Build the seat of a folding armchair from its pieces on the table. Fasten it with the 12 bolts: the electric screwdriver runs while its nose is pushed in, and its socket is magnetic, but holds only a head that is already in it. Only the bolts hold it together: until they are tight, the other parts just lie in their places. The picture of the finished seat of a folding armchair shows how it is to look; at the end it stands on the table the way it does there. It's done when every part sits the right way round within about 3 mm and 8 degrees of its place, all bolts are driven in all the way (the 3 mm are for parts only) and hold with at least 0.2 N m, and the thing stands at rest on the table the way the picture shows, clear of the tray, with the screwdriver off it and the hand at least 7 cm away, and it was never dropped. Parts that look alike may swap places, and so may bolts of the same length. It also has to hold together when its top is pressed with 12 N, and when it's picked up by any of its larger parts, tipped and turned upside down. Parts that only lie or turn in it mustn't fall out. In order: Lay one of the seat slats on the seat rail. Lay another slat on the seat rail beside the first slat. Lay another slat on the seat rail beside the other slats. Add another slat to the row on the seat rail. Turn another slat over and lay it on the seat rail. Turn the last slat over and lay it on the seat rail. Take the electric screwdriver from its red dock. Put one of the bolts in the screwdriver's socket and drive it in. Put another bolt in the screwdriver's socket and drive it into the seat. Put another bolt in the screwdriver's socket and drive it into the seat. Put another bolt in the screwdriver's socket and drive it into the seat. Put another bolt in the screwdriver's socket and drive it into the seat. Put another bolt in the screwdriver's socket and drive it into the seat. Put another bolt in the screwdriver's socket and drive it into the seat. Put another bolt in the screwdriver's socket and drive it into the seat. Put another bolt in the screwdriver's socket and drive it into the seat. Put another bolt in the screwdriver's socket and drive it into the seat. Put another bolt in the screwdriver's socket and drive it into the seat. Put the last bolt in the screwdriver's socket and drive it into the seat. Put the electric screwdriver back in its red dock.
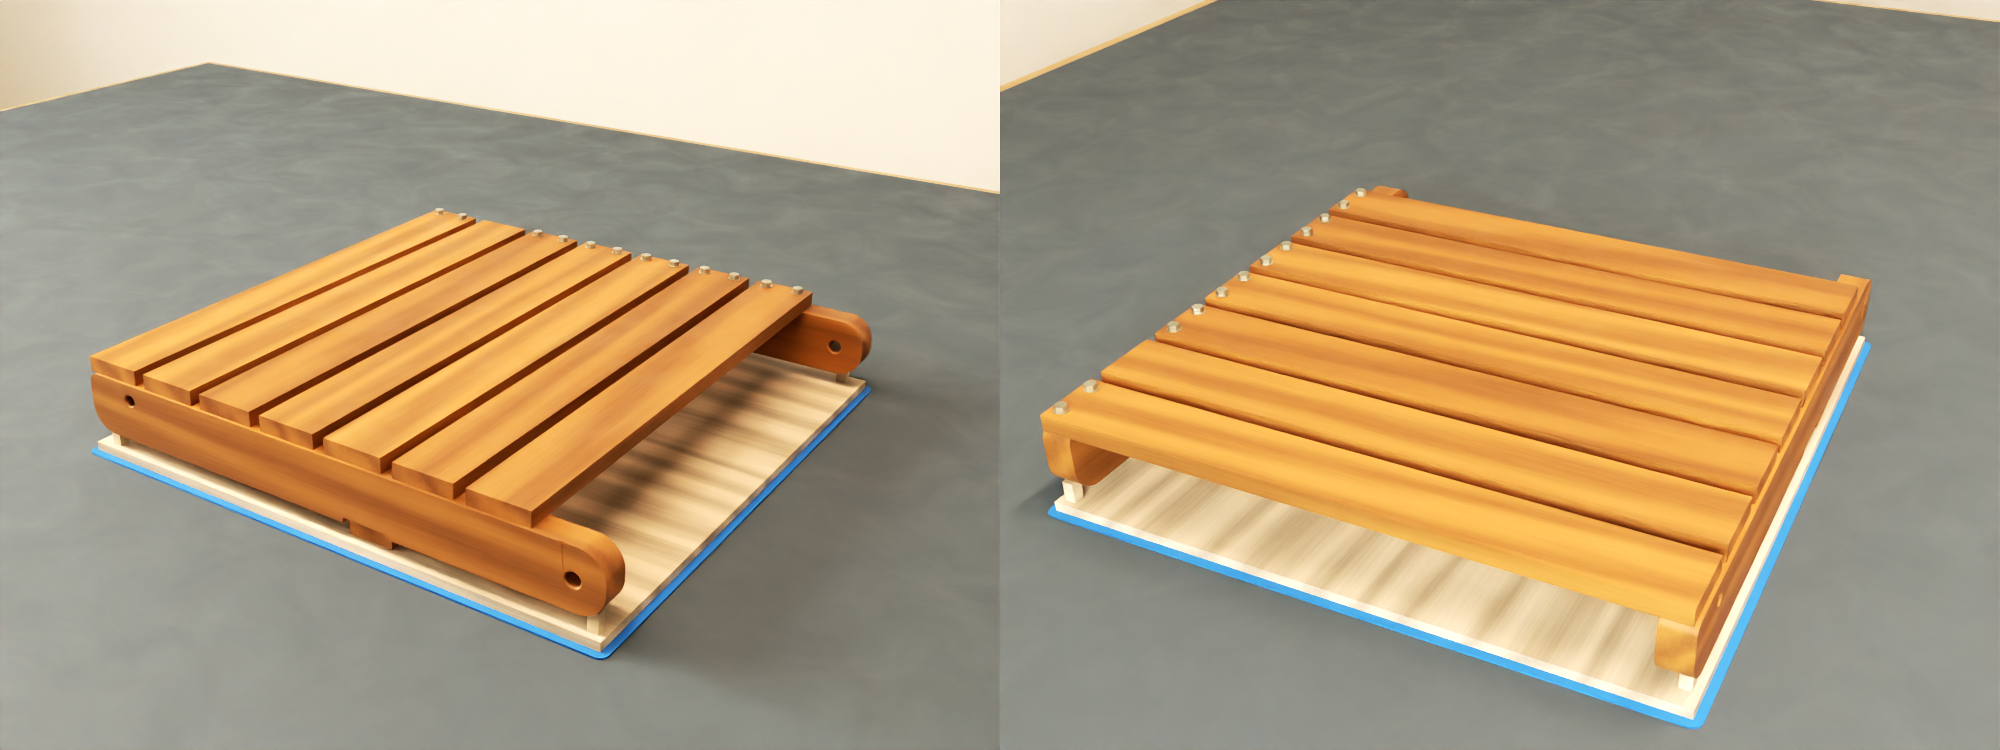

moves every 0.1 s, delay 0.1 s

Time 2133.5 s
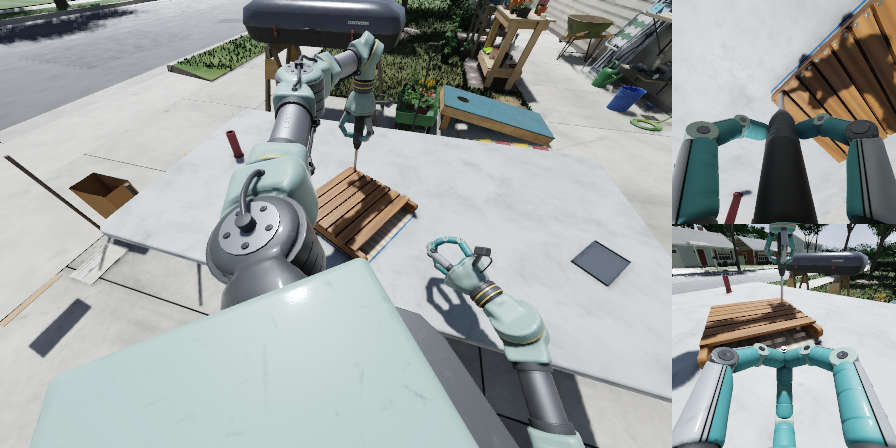C550 R564620335461513591582550528000t500493633i507504632m494504633e580619213 L517599432497600498555500417029t500521631i519485631m482490631e482544375 E567550

hold
hold
hold
hold
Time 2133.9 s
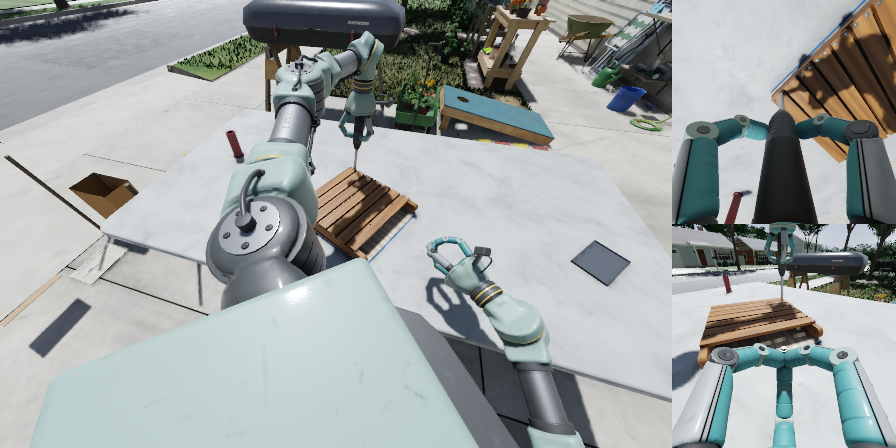C550 R564620335461513591582550528000t500493633i507504632m494504633e580619213 L517599432497600499555500417029t500521631i519485631m482490631e482544375 E567550

hold
hold
hold
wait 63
R499497502 L496515501t500486492i481514486m520511487
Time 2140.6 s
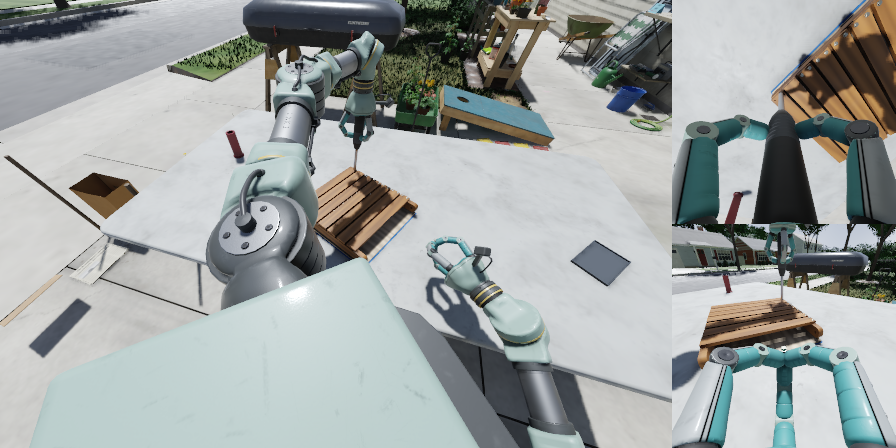C550 R564620335461513591582550528000t500493633i507504632m494504633e580619213 L518599432497600499555500417029t500521631i519485631m482490631e482544375 E567550

R499487501 L496506501t500488493i484513489m517509489
R498484500 L497498501t500492496i489508494m511506494
R496497498 L497491500t500498499i497502499m503501499
R495511496 L497486498t500499500i499500500m500500499
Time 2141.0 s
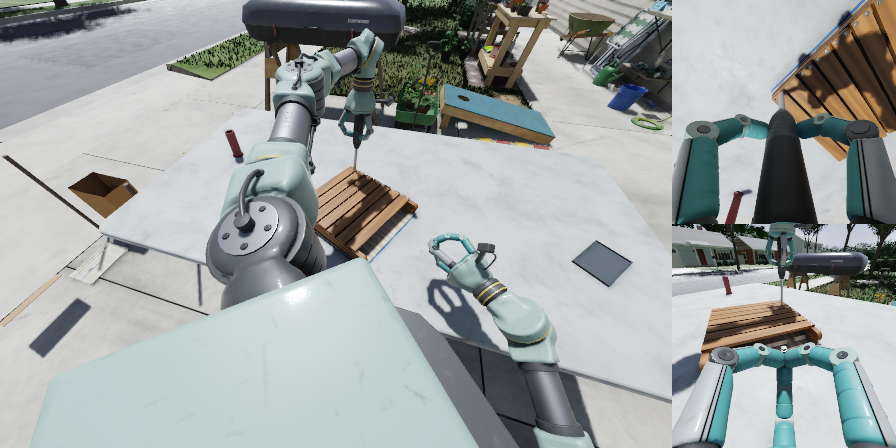C550 R564617334461514591582550528000t500493633i507504632m494504633e581617211 L517599431497600497555499417028t500522632i520486632m482490631e481544373 E567550

R496512495 L498487496t500499499
L499489496t500495498i495506497m506502498
Lt500489494i486512490m515508492
Lt500483489i478515482m522512484
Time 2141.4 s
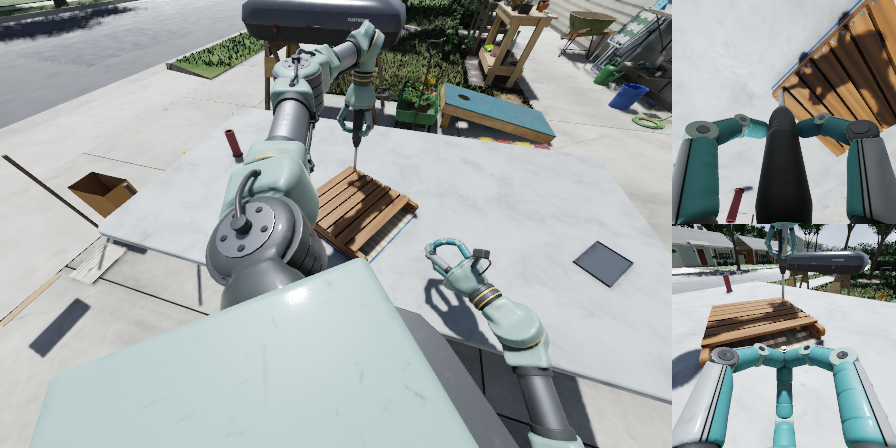C550 R563621333461514591582550528000t500493633i507504632m494504633e580619209 L516596430496600497555499417029t500522633i520486633m482490632e481542372 E567550

Lt500482488i477515481m522512482
Lm521512483
L499494497
L499490496
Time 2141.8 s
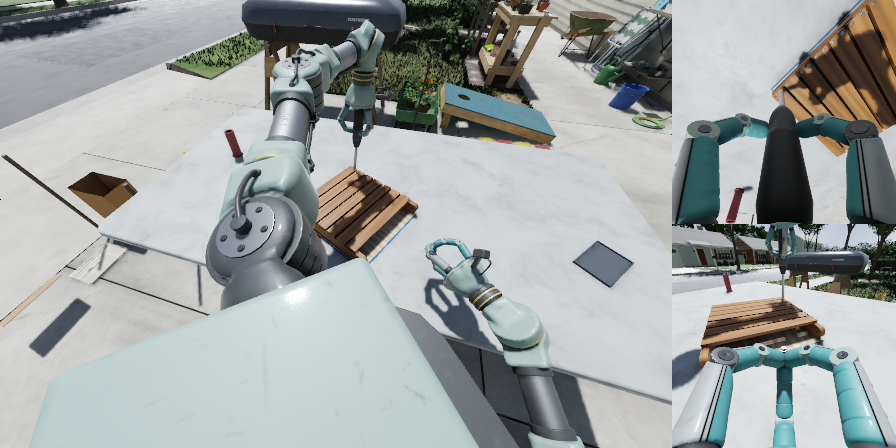C551 R563621332461514591582550528000t500493633i507504632m494504633e580619209 L516596430497600497555499417028t500522633i520487633m483491632e481542372 E567550

L499484496
L498477497t500483488i478514481m520511484
L498474498i478514482
L499475498500499500500t500483489m519511485
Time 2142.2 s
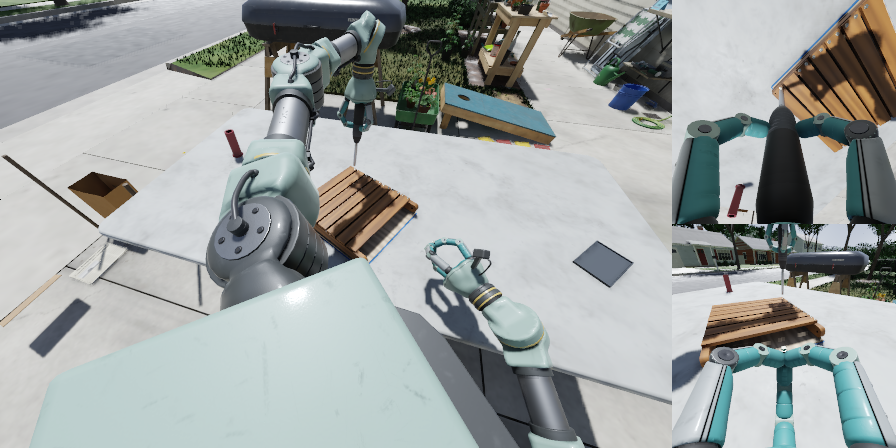C550 R563621333461514591582550528000t500493633i507504632m494504633e580619209 L516590430497600497555499417028t500522633i520487633m483491632e481540372 E567550

L501483494500495500500
L503491489499488500500i478513482
L507495482498478500500
L510494476496470499500
